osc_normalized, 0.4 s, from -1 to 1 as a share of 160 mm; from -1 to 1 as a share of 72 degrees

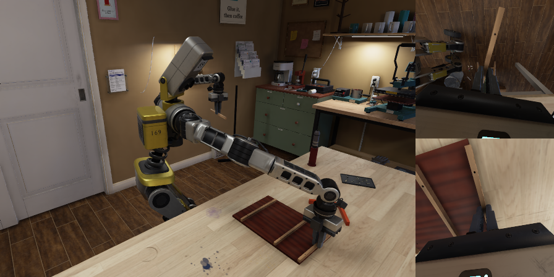R 337 -687 27, 0 0 -100, 26 -97 0, 8. L 386 222 257, 0 -1 -100, 100 0 0, 7. Base. Camera -293 -1175 679, 37 85 -36, 92 -40 0

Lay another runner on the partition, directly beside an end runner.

[-0.002, 0.010, 0.090, 0.000, 0.000, 0.000, 0.87, 0.000, 0.000, 0.000, 0.000, 0.000, 0.000, 1.00, 0.000, 0.000, 0.000]
